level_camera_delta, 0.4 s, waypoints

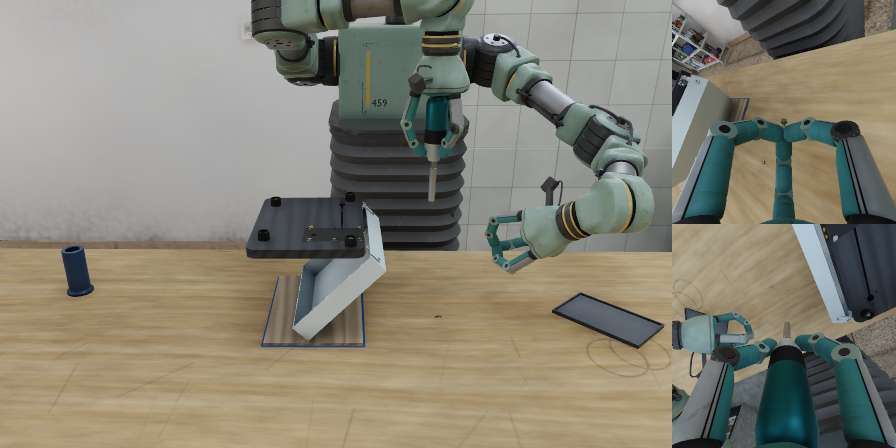R 165 232 922, 1 100 -1, -48 2 88, 23, tips 0 -17 146, 21 10 146, -14 10 146. L 277 417 925, -57 55 61, 80 18 58, 0, tips 0 8 132, 7 -4 131, -6 -4 131. Base. Camera 515, 0 37 93, 100 1 0

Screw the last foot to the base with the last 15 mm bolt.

R529508522500491499485t502526484i467482477m530481476 L473490510536485495500t500499499i498502497m502501498 B500499500
